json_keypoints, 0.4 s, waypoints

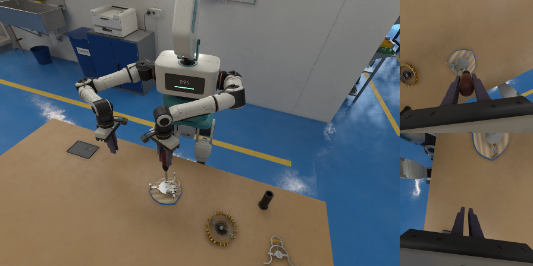R 439 -290 153, 0 0 -100, 100 -9 0, 12. L 498 -16 199, 0 0 -100, -52 -85 0, 35. Base. Camera 1089 166 954, -73 -5 -68, -13 99 7
{"right": {"points": [439.2, -289.9, 272.7, 423.3, -288.8, 152.7, 455.0, -291.5, 152.7]}, "left": {"points": [497.7, -16.3, 319.5, 484.0, -39.5, 199.4, 512.6, 7.5, 199.6]}, "base": [0.0, 0.0, 0.000]}

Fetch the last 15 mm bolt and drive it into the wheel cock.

{"right": {"points": [439.9, -289.8, 272.8, 423.9, -288.7, 152.8, 455.6, -291.5, 152.8]}, "left": {"points": [498.3, -15.7, 313.7, 486.8, -34.9, 193.7, 510.2, 3.6, 193.8]}}
